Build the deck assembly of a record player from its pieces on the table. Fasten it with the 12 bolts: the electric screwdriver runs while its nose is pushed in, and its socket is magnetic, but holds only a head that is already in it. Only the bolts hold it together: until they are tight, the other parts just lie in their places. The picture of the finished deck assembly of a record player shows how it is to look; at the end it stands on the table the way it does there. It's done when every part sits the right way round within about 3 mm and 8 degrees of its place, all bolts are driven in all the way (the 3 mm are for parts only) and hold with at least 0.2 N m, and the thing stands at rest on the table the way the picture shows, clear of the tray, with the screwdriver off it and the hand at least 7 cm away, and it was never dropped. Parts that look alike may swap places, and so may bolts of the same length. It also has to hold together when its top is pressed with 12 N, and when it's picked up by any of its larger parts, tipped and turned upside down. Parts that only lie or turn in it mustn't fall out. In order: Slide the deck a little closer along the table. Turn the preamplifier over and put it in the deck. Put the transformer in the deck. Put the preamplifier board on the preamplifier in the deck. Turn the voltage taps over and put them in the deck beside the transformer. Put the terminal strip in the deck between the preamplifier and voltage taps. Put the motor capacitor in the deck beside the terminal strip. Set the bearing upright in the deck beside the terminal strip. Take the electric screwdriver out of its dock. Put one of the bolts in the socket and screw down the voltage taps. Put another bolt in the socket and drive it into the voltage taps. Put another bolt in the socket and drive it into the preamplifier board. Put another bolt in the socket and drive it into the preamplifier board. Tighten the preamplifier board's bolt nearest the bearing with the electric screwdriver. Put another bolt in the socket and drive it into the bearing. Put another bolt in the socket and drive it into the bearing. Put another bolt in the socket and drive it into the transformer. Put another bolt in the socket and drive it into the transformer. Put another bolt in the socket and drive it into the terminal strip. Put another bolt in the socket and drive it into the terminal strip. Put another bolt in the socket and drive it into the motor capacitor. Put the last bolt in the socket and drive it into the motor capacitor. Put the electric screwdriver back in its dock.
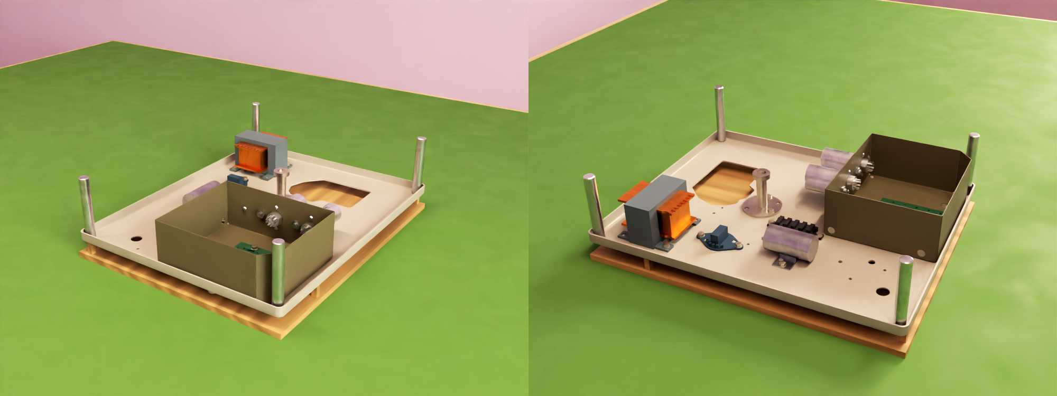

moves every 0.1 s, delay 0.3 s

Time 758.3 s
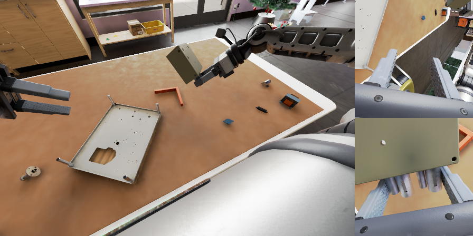C554 R518573346421561498521530593074e613527299 L445550300585547525549413500050e377527218 E475554

R458467473506485522500 L529477519503493479500
R460468471506485522500 L525484515502495485500
R461467471506485522500 L523490512501497491500
R462468473506485522500e474508524 L523495510501498496504
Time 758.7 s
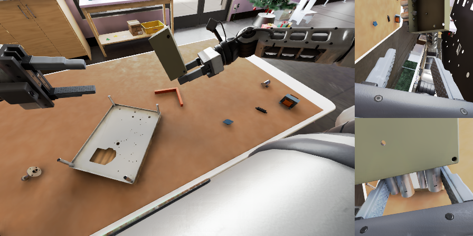C554 R500560335408535483490522597074e608528306 L459539310592511537512401500054e378535225 E475554

R468473477505487518500 L520499509
R477480482504491514500 L517500508
R488489489502495508500 L510500504500500500497
L504500501
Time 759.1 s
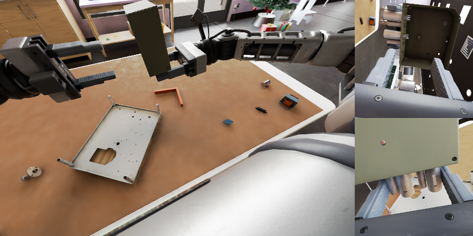C554 R483546323407508464464506593074e598531315 L469535315591500541501400498058e380538232 E475554

R500499499
hold
hold
hold
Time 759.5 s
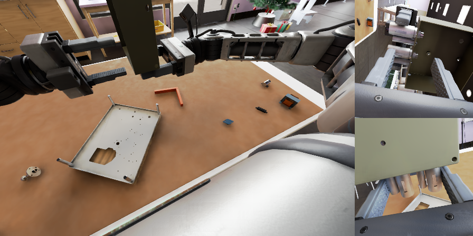C554 R478542320409500458458500591074e595533317 L472535316591500541501400498055e381538235 E475554

hold
hold
R500499500
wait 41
L501500500500500500483
L502501502
L505501504499499499480
